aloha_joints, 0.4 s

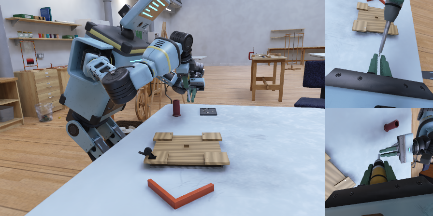R joints 99 46 -50 112 -79 89 -116, 470 -144 228, -1 53 -85, 1 85 53, 30. L joints 80 19 -51 106 75 -72 157, 470 -62 132, 0 -76 -65, -100 0 -1, 9. Torso joints 362. Base. Camera 694 -1209 385, -30 92 -24, 95 30 -4
[1.394, 0.335, -0.896, 1.854, 1.316, -1.258, 2.733, 0.08, 1.736, 0.802, -0.874, 1.959, -1.379, 1.561, -2.025, 0.27, 0.362, 0.000, 0.000, 0.000]

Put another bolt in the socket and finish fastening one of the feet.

[1.440, 0.403, -0.907, 1.868, 1.391, -1.287, 2.451, 0.09, 1.765, 0.922, -0.873, 2.022, -1.357, 1.696, -2.046, 0.00, 0.364, 0.000, 0.000, 0.000]
